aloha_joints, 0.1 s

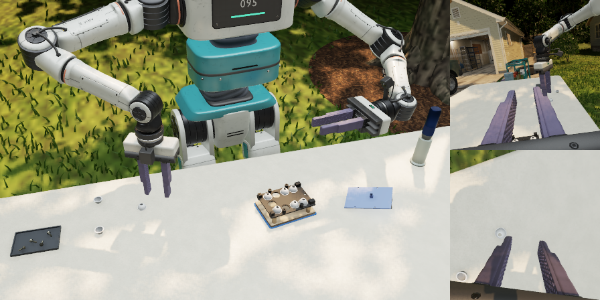R joints 71 76 -95 122 -107 73 -98, 342 -333 72, 0 0 -100, 53 85 0, 44. L joints 32 53 -51 92 -26 60 -101, 432 88 235, 1 -100 0, -100 -1 0, 30. Torso joints 393. Base. Camera 1190 -456 831, -75 28 -60, 35 94 0
[0.565, 0.923, -0.889, 1.605, -0.455, 1.047, -1.764, 0.23, 1.233, 1.321, -1.654, 2.133, -1.874, 1.270, -1.716, 0.35, 0.393, 0.000, 0.000, 0.000]

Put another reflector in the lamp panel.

[0.565, 0.923, -0.889, 1.605, -0.456, 1.047, -1.763, 0.23, 1.191, 1.422, -1.667, 2.127, -1.887, 1.203, -1.759, 0.35, 0.393, 0.000, 0.000, 0.000]
